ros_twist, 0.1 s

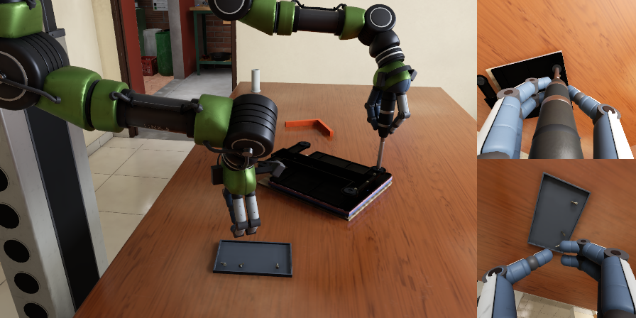R 388 -125 81, 0 -1 -100, 50 -87 1, 10, tips 0 -14 130, 12 13 131, -12 13 131. L 682 229 170, -1 -1 -100, 64 -77 0, 19, tips 0 21 145, 12 -16 146, -12 -15 145. Base. Camera 512 -728 511, -18 89 -42, 98 19 -2

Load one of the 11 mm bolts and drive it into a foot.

right_twist: {linear: {x: 0.000, y: 0.000, z: 0.000}, angular: {x: 0.00, y: 0.00, z: 0.00}}
right_gripper: {position: 0.010}
right_thumb: {thumb_x: 0.000, thumb_y: 0.000, thumb_z: 0.000}
right_index: {index_x: 0.000, index_y: 0.000, index_z: 0.000}
right_middle: {middle_x: 0.000, middle_y: 0.000, middle_z: 0.000}
left_twist: {linear: {x: -0.010, y: 0.000, z: 0.005}, angular: {x: 0.00, y: 0.00, z: 0.00}}
left_gripper: {position: 0.004}
left_thumb: {thumb_x: 0.000, thumb_y: 0.000, thumb_z: 0.000}
left_index: {index_x: 0.000, index_y: 0.000, index_z: 0.000}
left_middle: {middle_x: 0.000, middle_y: 0.000, middle_z: 0.000}
cmd_vel: {linear: {x: 0.000, y: 0.000}, angular: {z: 0.00}}
